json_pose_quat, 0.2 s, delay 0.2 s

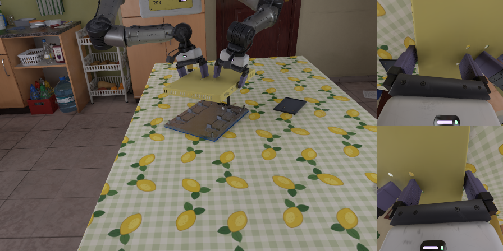R 484 33 174, 17 18 -97, -64 -72 -25, 94. L 588 150 183, -17 -18 -97, -64 -73 25, 94. Base. Camera 1653 -147 571, -88 11 -47, 15 99 -6
{"right": {"position": [0.484, 0.033, 0.174], "rotation": [0.116, -0.927, 0.353, -0.046], "gripper": 0.094}, "left": {"position": [0.588, 0.150, 0.183], "rotation": [0.114, 0.929, -0.349, -0.049], "gripper": 0.094}, "base": [0.000, 0.000, 0.000]}

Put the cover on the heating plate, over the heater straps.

{"right": {"position": [0.492, 0.043, 0.180], "rotation": [0.139, -0.923, 0.355, -0.053]}, "left": {"position": [0.580, 0.138, 0.181], "rotation": [0.137, 0.925, -0.350, -0.055]}, "base": [0.000, 0.000, -0.025]}
